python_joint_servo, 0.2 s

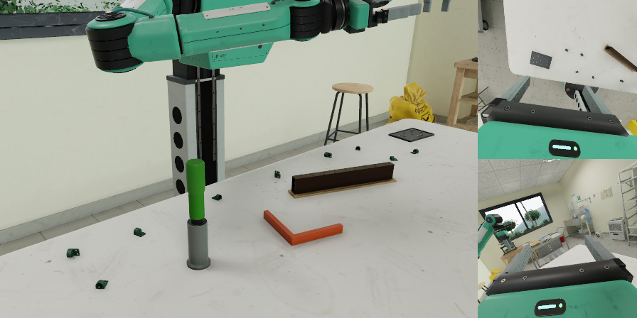R joints 75 45 -74 106 6 2 -93, 668 -36 485, 48 87 14, 87 -45 -21, 110. L joints 101 74 -74 101 98 -115 29, 499 489 460, 0 0 -100, 0 -100 0, 110. Torso joints 682. Base. Camera 1161 -896 500, -70 61 -36, 65 76 0
right.servo_j([1.306, 0.792, -1.291, 1.854, 0.100, 0.042, -1.615])
right.gripper.move(0.110)
left.servo_j([1.755, 1.300, -1.290, 1.759, 1.717, -2.009, 0.499])
left.gripper.move(0.110)
torso.move(0.682)
base.move(0.000, 0.000, 0.000)

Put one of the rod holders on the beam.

right.servo_j([1.280, 0.867, -1.322, 1.901, 0.451, -0.248, -1.676])
left.servo_j([1.761, 1.296, -1.287, 1.754, 1.718, -2.016, 0.499])
torso.move(0.679)
